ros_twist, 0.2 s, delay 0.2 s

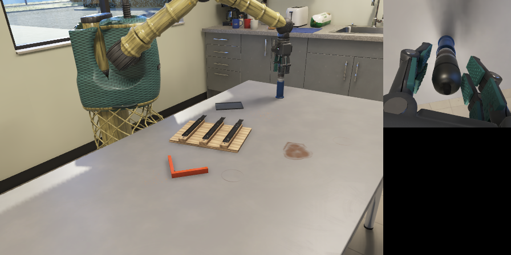R 901 -10 921, -1 -1 -100, -45 89 0, 56. Base. Camera 678 -1735 1374, -16 89 -42, 99 15 -6

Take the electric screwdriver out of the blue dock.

twist: {linear: {x: 0.002, y: 0.000, z: -0.011}, angular: {x: 0.00, y: 0.00, z: 0.00}}
gripper: {position: 0.056}
cmd_vel: {linear: {x: 0.000, y: 0.000}, angular: {z: 0.00}}
